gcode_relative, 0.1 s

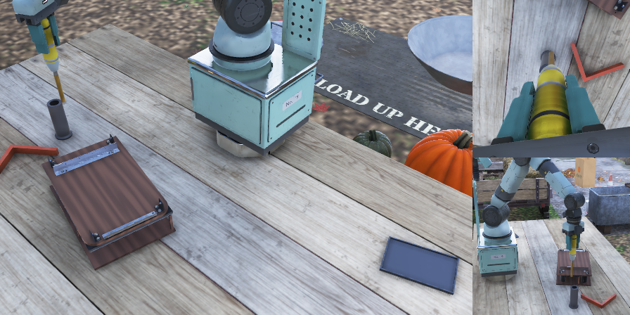R 341 -341 303, 0 0 -100, 92 39 0, 33. Camera 835 708 871, -56 -51 -66, -67 75 -1

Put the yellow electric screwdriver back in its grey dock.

G91 G1 X0.5 Y-4.5 Z-0.5 A0.1 B0.1 C-4.4 S1.4
